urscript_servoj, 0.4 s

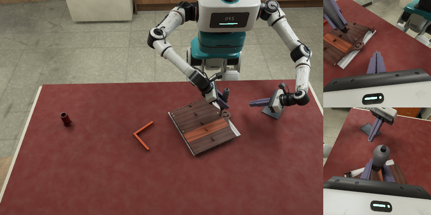R joints 96 33 -107 78 -46 54 118, 544 -38 145, -1 65 -76, 100 0 -1, 31. L joints 64 31 -63 56 -65 95 -98, 492 129 75, -37 -68 -64, -88 48 0, 2. Torso joints 311. Base. Camera 1405 -359 1235, -61 -1 -79, 0 100 -2
servoj([1.6790, 0.5772, -1.8591, 1.3631, -0.8021, 0.9388, 2.0646]) # right
rq_move(193) # right
servoj([1.1115, 0.5466, -1.0998, 0.9704, -1.1387, 1.6613, -1.7098]) # left
rq_move(251) # left
set_torso([0.311])
set_base([0.000, 0.000, 0.0000])

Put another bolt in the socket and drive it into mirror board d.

servoj([1.6684, 0.5777, -1.8616, 1.3646, -0.8069, 0.9268, 2.0572]) # right
rq_move(254) # right
servoj([0.8446, 0.6509, -0.9252, 1.1566, -0.9260, 1.3449, -1.5947]) # left
rq_move(246) # left
set_base([0.000, 0.000, 0.0002])
